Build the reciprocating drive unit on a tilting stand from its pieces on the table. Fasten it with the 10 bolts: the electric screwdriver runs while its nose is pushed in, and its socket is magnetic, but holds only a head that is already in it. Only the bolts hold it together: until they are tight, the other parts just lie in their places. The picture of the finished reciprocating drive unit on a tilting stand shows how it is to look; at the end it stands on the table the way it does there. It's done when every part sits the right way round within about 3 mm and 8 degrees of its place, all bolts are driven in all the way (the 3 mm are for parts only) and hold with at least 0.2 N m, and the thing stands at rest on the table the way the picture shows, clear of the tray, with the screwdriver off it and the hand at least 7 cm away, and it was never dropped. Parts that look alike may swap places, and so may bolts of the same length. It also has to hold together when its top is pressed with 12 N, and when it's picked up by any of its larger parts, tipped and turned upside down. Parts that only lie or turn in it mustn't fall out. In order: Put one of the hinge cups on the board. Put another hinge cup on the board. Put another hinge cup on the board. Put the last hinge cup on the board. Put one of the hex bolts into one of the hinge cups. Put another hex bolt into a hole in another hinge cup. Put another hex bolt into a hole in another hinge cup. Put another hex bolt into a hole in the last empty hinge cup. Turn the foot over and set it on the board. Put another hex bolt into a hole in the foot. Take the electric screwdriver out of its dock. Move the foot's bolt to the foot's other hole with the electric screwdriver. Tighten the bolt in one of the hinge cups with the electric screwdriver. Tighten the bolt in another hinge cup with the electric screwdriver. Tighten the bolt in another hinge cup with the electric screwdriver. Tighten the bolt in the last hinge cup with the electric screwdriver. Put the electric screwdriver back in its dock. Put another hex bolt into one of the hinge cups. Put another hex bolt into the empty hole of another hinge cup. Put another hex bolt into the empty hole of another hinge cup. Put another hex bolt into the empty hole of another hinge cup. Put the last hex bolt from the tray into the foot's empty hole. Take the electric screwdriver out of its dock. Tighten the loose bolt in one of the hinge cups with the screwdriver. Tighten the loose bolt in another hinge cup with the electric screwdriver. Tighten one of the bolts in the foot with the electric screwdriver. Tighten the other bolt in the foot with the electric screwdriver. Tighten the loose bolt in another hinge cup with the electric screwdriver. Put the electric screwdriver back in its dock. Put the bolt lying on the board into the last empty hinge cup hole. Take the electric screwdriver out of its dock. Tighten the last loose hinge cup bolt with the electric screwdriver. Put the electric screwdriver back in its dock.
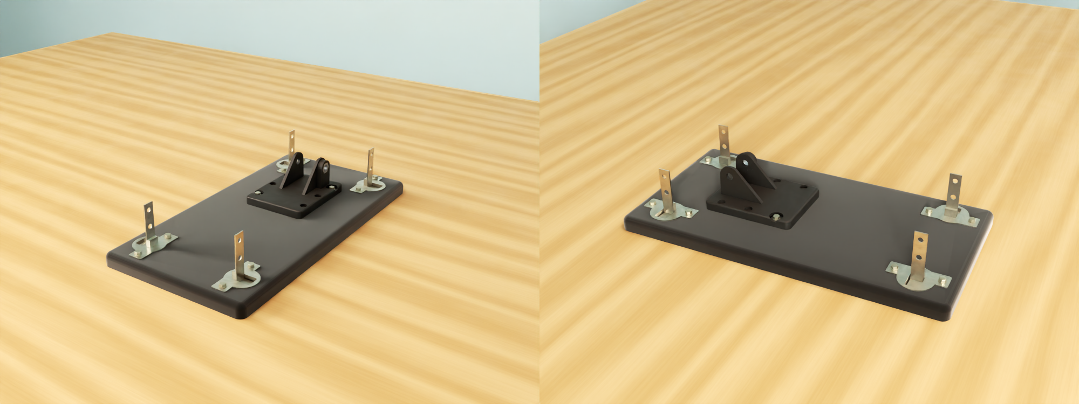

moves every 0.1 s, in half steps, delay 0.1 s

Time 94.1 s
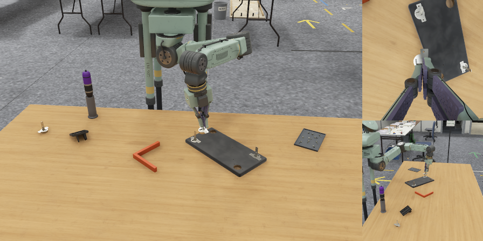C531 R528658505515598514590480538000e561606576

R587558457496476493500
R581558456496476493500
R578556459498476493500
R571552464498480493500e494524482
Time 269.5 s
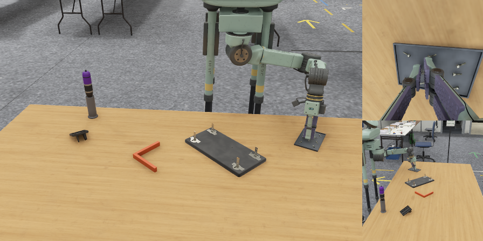C531 R635691543493597476551524583005e661649644

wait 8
R500504500498500500514
R500504500498500500508
hold
hold
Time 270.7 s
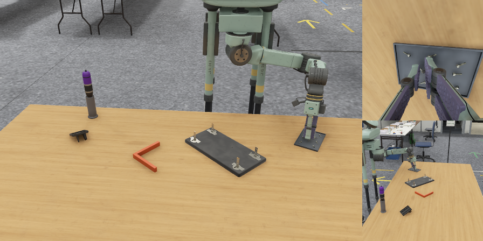C531 R635691543494597475551525582013e661650644

R500502498
R500492498
R500478498502500500500
R500460500504500499500
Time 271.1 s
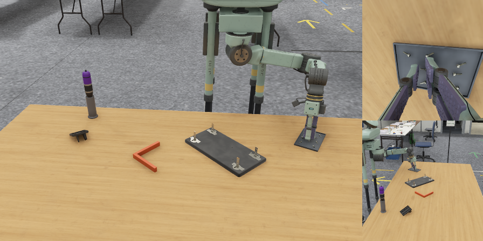C531 R635691543493597475551525582014e661649644

R506446501511502497540e506450475
R514430501524502494540
R520426503533502492540
R516436502532502494540e496418439
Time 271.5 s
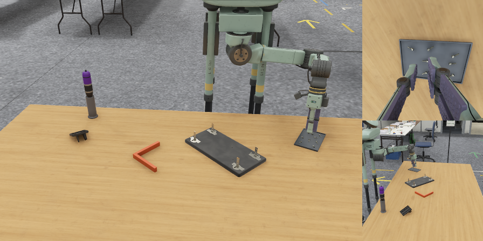C531 R637677543497599490553510584033e662636635

R512456503524502496537e493430461
R508476502
R504496501505500497500
hold
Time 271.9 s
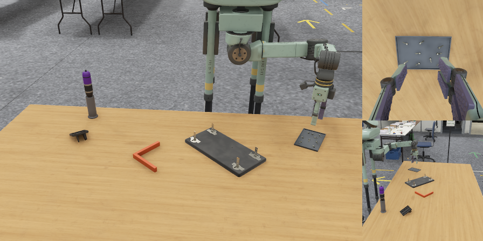C531 R639671544500600500553500585068e661627630

hold
hold
hold
hold
hold
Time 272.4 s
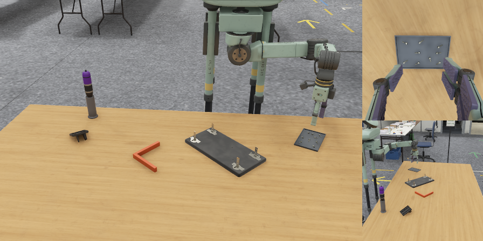C531 R639671544500600500553500585069e661627629

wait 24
R498500500500496500460
R498502500500486500460
R498508500500474500460
R498514501500456500460
R498516501500444500460e501500506
